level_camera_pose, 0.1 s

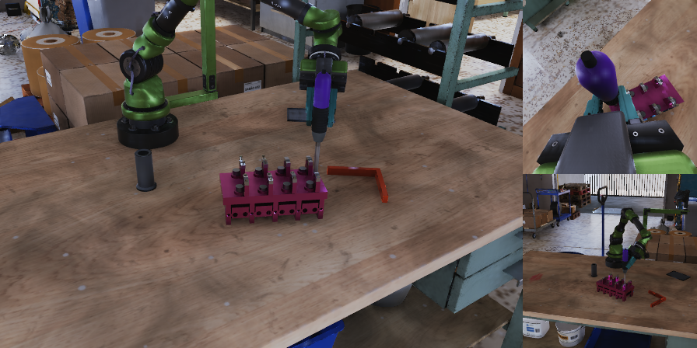R 128 406 947, -8 69 -72, -99 0 12, 31. Camera 631, 1 49 87, 100 -2 0
R532602487492569428401500512031

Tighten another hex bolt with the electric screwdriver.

R532602487492569428401500512000
